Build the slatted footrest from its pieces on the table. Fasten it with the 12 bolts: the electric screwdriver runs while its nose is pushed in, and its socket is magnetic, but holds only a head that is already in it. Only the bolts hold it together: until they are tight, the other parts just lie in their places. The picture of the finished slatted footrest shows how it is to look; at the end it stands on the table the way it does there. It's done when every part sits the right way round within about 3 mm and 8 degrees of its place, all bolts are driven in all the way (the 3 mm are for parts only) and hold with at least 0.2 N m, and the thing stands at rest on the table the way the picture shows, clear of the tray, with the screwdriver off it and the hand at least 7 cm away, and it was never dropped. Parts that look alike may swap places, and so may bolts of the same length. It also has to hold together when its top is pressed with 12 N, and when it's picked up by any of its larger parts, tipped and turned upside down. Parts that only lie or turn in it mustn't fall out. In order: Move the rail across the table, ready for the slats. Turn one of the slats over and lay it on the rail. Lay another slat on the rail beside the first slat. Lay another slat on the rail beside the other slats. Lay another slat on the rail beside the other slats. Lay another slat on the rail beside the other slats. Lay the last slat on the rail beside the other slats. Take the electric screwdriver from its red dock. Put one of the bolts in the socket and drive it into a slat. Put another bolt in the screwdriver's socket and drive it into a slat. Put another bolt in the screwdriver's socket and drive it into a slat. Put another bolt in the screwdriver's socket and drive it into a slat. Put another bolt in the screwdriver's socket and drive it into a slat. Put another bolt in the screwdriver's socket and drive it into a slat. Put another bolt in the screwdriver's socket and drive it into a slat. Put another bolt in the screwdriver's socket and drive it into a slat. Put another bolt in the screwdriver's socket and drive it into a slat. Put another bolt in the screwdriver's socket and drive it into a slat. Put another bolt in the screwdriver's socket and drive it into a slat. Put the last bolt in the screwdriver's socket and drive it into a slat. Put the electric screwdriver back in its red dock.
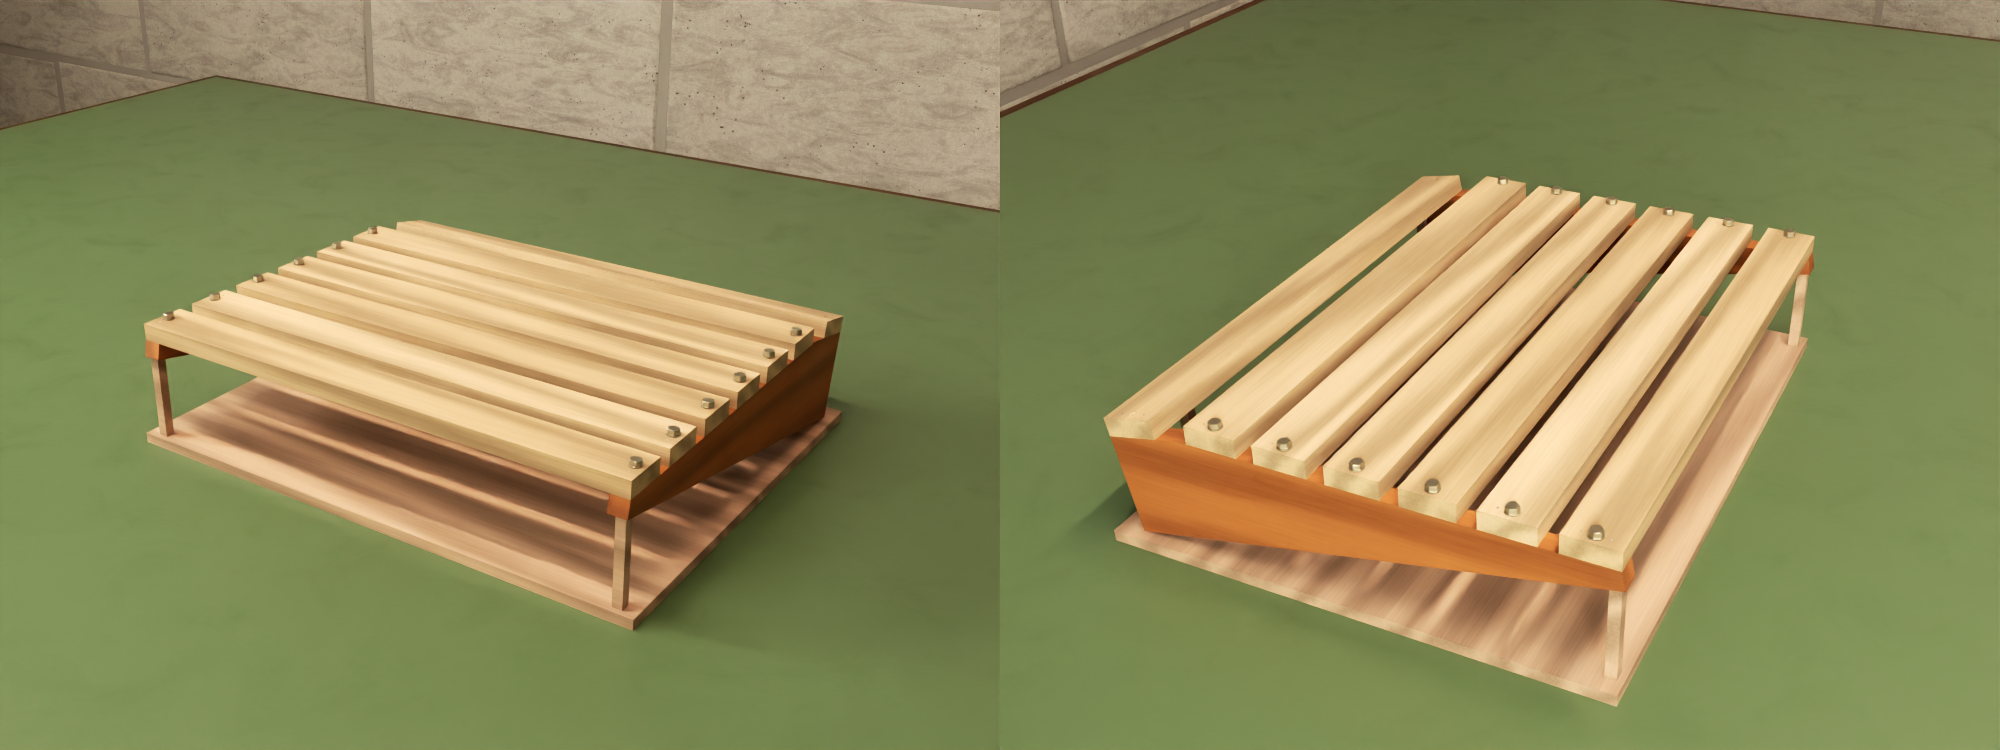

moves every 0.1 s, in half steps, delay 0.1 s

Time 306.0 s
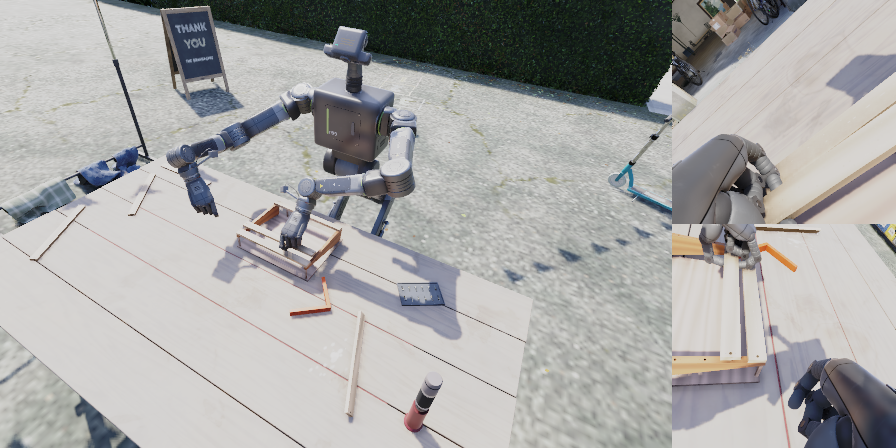C541 R396708503514596523545515412028t516517607i517576608m506543574r490540566l479539559e404671582 L469721470500600491553507584011t517472607i518436607m506455562r490457556l478458551e555647479

L502498499500498500500
hold
L502498500
L501498502
L500498502
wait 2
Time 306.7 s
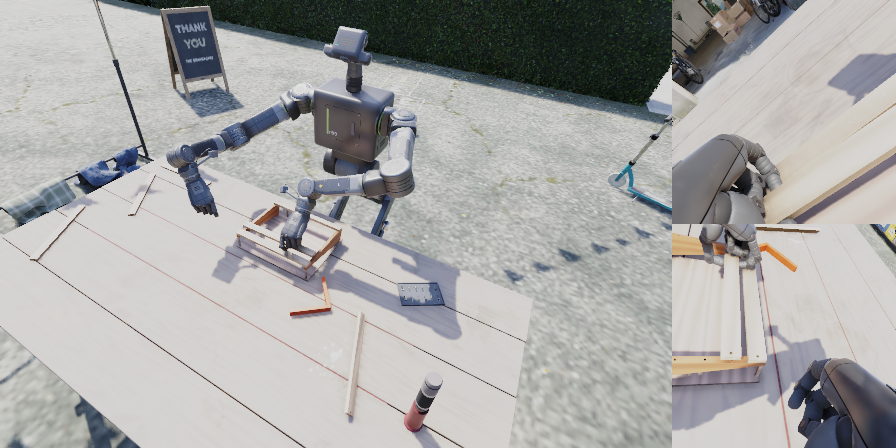C541 R396708503514596523545515412028t516517607i517576608m506543574r490540566l479539559e404671582 L469721470501600491553507585011t517472607i518436607m506455562r490457556l478458551e554647479

L504496501
hold
L504496499
L502498500
hold
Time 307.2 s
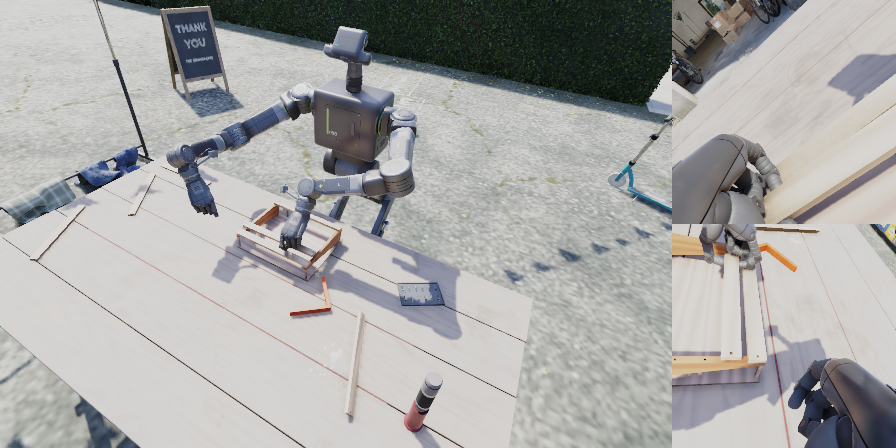C541 R396708503514596523545515412028t516517607i517576608m506543574r490540566l479539559e404671582 L469721470501600491553507585011t517472607i518436607m506455562r490457556l478458551e554647479

L500498502
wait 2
L504498501
L504498499
hold
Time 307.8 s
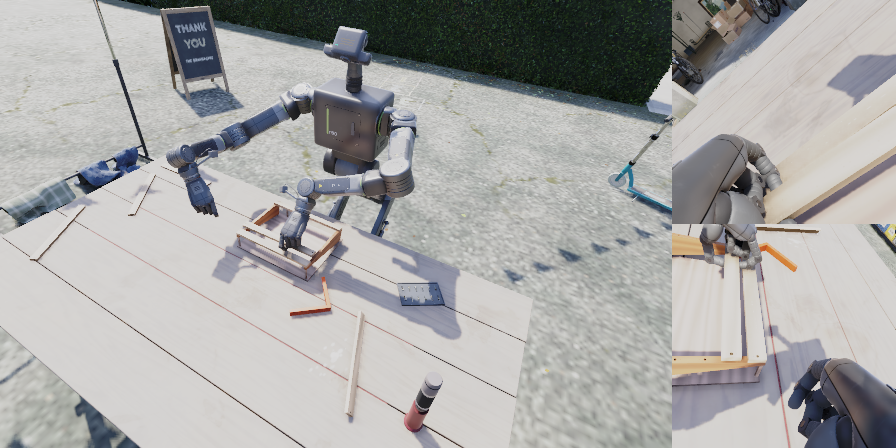C541 R396708503514596523545515412028t516517607i517576608m506543574r490540566l479539559e404671582 L469721470501600491553507585011t517472607i518436607m506455562r490457556l478458551e554647479

hold
Lt501493497
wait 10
L502498500503498497500
L500496500510498494500e491488502
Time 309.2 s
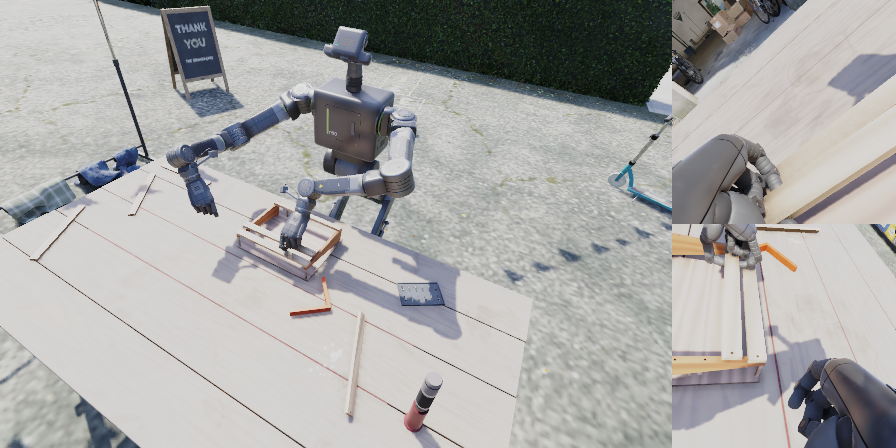C541 R396708503514596523545515412028t516517607i517576608m506543574r490540566l479539559e404671582 L469721470501600492552506585011t517472607i518436607m506455562r490457556l478458551e554647479

L500496500510500494500
hold
hold
hold
